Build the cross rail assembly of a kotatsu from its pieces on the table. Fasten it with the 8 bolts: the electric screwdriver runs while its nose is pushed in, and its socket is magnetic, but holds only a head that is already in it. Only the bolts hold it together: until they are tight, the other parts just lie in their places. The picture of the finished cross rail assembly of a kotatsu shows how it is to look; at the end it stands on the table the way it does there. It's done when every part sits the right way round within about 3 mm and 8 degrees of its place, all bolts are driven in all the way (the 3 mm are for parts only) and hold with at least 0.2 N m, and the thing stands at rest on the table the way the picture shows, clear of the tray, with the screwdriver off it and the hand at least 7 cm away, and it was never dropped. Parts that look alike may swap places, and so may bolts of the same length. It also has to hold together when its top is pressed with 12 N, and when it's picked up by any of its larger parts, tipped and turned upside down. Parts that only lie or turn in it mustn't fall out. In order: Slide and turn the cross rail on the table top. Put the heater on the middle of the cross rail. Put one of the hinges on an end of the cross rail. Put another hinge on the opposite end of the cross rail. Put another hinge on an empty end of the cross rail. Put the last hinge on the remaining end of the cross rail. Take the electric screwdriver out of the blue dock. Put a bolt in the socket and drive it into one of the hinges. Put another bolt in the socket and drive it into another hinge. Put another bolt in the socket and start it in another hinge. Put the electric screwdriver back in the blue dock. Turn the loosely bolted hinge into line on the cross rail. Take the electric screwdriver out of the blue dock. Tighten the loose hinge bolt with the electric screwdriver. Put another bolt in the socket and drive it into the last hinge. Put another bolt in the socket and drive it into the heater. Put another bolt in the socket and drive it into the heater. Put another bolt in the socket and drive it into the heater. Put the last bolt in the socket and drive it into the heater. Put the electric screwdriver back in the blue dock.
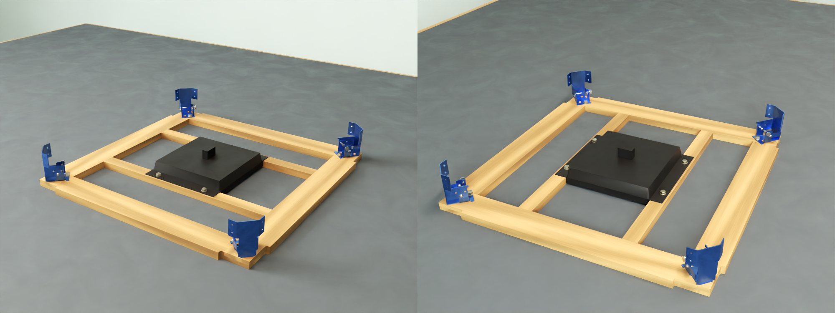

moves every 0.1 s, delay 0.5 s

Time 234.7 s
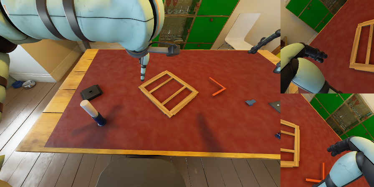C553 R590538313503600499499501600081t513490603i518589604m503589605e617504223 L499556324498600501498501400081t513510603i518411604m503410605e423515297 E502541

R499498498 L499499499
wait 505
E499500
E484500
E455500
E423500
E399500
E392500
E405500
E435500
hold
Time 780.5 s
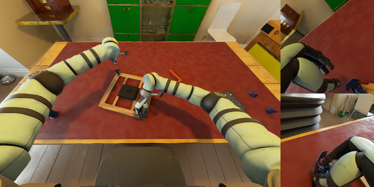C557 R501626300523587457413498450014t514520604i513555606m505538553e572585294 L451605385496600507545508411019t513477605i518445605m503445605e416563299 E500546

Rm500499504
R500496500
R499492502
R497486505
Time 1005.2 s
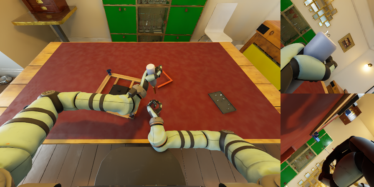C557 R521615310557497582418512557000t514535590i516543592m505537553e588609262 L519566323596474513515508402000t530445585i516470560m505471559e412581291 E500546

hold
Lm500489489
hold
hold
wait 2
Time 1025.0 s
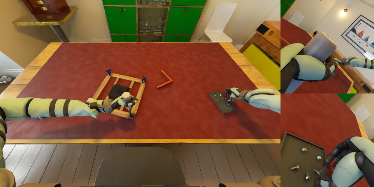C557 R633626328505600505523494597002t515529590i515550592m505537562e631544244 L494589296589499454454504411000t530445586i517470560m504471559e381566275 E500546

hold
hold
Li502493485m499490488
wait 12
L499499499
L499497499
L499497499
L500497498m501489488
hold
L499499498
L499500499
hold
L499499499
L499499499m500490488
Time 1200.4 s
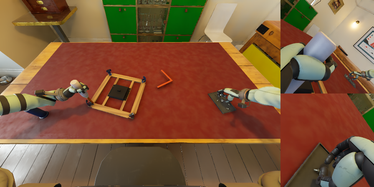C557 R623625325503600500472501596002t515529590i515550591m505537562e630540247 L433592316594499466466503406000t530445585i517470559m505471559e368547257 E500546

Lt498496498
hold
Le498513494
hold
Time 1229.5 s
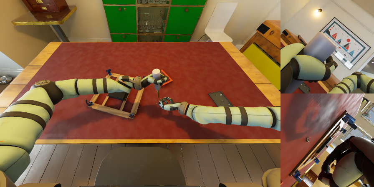C557 R532617318469522593408520465000t515535590i516543591m505538552e621562267 L524573312573483434437519425000t530445586i517470559m505471559e412571295 E500546

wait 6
L499495499
L499491499
L496485499500499500500
L491481499500497501500
L477485501500493502500
L461492503499488502500
L453495503499486502500m499490488
L451495503499485502500
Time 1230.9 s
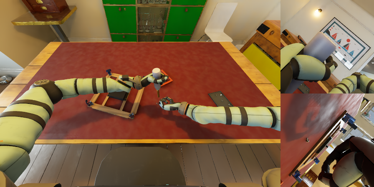C557 R532617318469522593408520465000t515535590i516543591m505538552e621562267 L524571312573483434437519425000t530445586i517470559m505471559e411569295 E500546

L450496504499485502500
L450496505498485502500t498495496
L451496506498485502500
L452495506499485502500
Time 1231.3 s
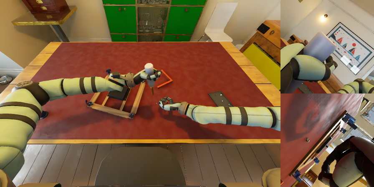C557 R532617318469522593408520465000t515535590i516543591m505538552e621562267 L511566314582485446448516416000t530445586i517470559m505471559e395569287 E500546

L452495506499485502500m501490488
L452495505498485502500t498496498
L451495504498485501500
L451495504499485502500
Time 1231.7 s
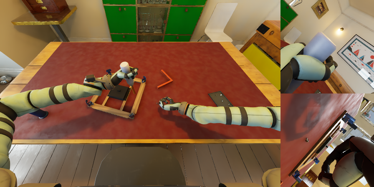C557 R532617318469522593409520465000t515535590i516543591m505538552e621562267 L489565317593487467468511406000t530445585i517470559m504471559e378568269 E500546

L452496504499485502500
L453496505499484502500e491490464
L453496505499484502500
L452496504498484502500
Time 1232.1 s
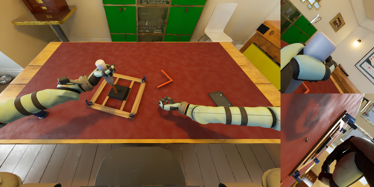C557 R532617318469522593409520465000t515535590i516543591m505538552e621562267 L467564320599490490491508401000t530445585i517470559m505471559e367563250 E500546

L456496505498485501500t498496498
L462496505499487501500e499499478
L472496503500490501500
L481496501500493501500
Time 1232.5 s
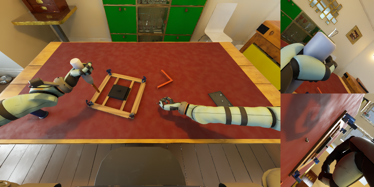C557 R532617318469522593409520465000t515535590i516543591m505538552e621562268 L445563323599494513514506401000t530445585i517470559m505471559e363556233 E500546

L490497500
hold
hold
L500498499i501492486m499490488
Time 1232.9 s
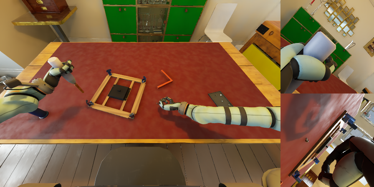C557 R532617319469522593409520465000t515535590i516543591m505538552e621563268 L426563325594497534534504406000t530445585i517470559m505471559e362553224 E500546

hold
hold
hold
hold
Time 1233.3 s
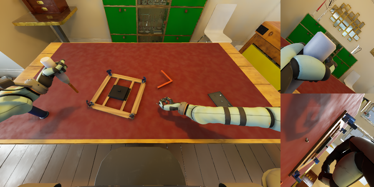C557 R532618319469522593409520465000t515535590i516543591m505538552e621563268 L423562326593497537537504407000t530445585i517470559m505471559e362554222 E500546

Lt499497498
L501498499499500501500m501490488
hold
hold
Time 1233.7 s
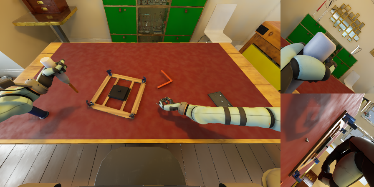C557 R532618319469522593409520465000t515535590i516543591m505538552e621563268 L423562326593497537537504407000t530445585i516470559m504471559e362554222 E500546

Lt499496498
hold
hold
hold
hold
Li502492486
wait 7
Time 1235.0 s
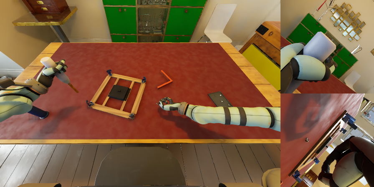C557 R532618319469522593409520465000t515535590i516543591m505538552e621563268 L423563326593498537537503407000t530445586i517470559m504471559e362553222 E500546

hold
hold
hold
Lt499495497
hold
Lm499490488
Lt498495497
hold
hold
hold
Lm500490488
hold
hold
Lm501490488
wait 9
R500496499
R500490499
R501480499503500500500 Lm499490488
R504469499510500500500
R506464498517500501500
R508464498523500501500
R510464498526500501500
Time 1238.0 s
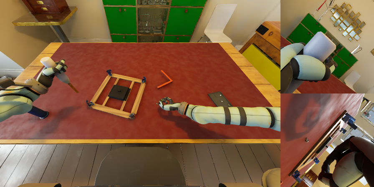C557 R532617319469522593409520465000t515535590i516543591m505538552e622561268 L423563326593498537537503407000t530445586i517470559m505471559e362553222 E500546

R511465499527500501500
R510470499524500501500
R506479499518500501500 Lm501490488
R503487499511500500500
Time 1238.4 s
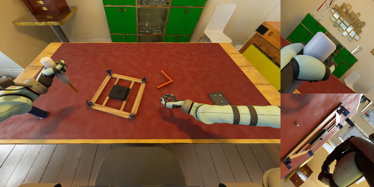C557 R534602318469500595408527471000t515535590i516543591m505538552e625556263 L423563326593498537537503407000t530445586i517470559m504471559e362553222 E500546

R502493499505500500500
hold
R500499498
hold
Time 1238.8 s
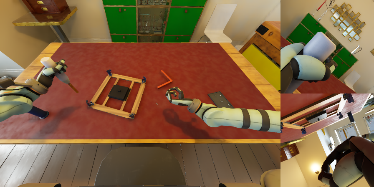C557 R538590318469471591408534480000t515535590i516543591m505538552e627555259 L423563326593498537537503407000t530445586i517470559m504471559e362553222 E500546

hold
hold
hold
R499500501499499500500
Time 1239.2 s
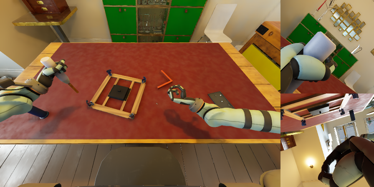C557 R538588318469464588408535482000t515535590i516543591m505538552e627555258 L423563326593498537537503407000t530445586i517470559m505471559e362553222 E500546

R495502503495498500500
R491505506491496500500e497504507 Lm499490488
R487508509487495500500
R484510511482494499500e494508513
R481510512477493499500e493509514
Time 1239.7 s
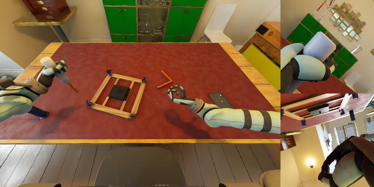C557 R537589319468466589408535481000t515535590i516543591m505538552e627555259 L423563326593498537537503407000t530445586i517470559m505471559e362553222 E500546

R480510512473493499500e490509517
R480509510470494498500e488507520
R480507507466495497500e486508522 L500498498
R481503503464495496500e484508523 Lm501490488
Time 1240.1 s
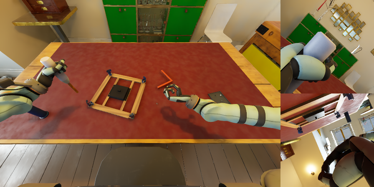C557 R532592322462483591410530468000t515535590i516543591m505538552e625557263 L423562326593498537537503407000t530445586i517470559m504471559e362553222 E500546

R485500500463497493500e483507523
R489496495463498491500e482506522
R495494491464499489500e481506521
R500491489467500487500e481505520
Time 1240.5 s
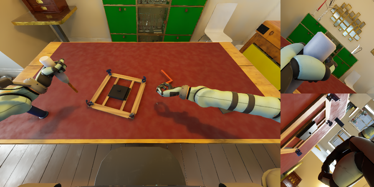C557 R523596328454526585415513449000t515535590i516543591m505538552e620561270 L423562325593498537537503407000t530445586i517470559m504471559e362553222 E500546

R504488488470500485500e481504519
R507486489474501485500e481502518
R509484490478501485500e482501516
R510483492482501485500e483501515 Li501492486
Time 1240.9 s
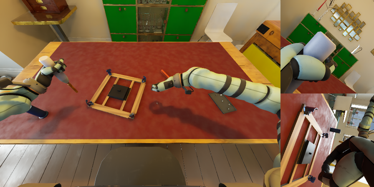C557 R518596327458572555417495445000t515535590i516543591m505538552e613564279 L423562325593498537537503407000t530445586i517470559m505471559e362553221 E500546

R511484494486501487500e484501513
R510486496490501489500e487501511
R508489497493501490500e489499509 Lm500490488
R507492498495501493500e491499506
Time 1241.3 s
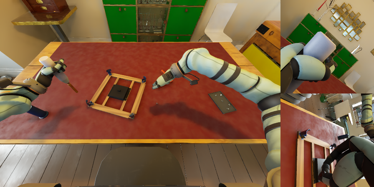C557 R520591322478595522415492449000t515535590i516543591m505538552e605565287 L423562325593498537537503407000t530445586i517470559m505471559e362553221 E500546

R505494499497500496500
R502497498
hold
hold
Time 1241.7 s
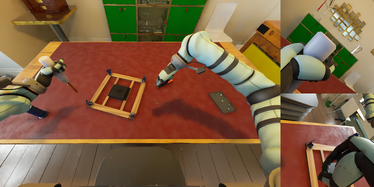C557 R524584321496600506413499451000t515535590i516543591m505538552e599564291 L423562325593498537537503407000t530445586i516470559m505471559e362553221 E500546

Lm499490488
hold
hold
hold
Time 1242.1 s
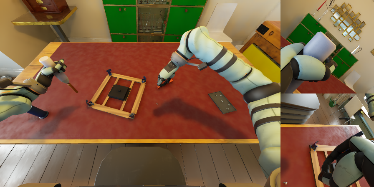C557 R525584321499600503413501451000t515535590i516543591m505538552e598564292 L423562325593498537537503407000t530445586i516470559m504471559e362553221 E500546

R502502499t500504498i500497499m500500501
R502507499t500500499i500501500m500498503e498509499
R501517499t500495500i499506501m500498506 Lm501490488
R501529499t500494500i499507501m500499509
R501538499 Lt498496497i502493486
R501544499
R501546498
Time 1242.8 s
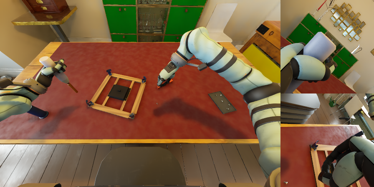C557 R525585321499600503413501451000t515535590i516543591m505537553e598566292 L423562325593498537537503407000t530445586i516470559m504471559e363553221 E500546

R502545498
R502540499501501500500
R502533499e492522491
R501524499
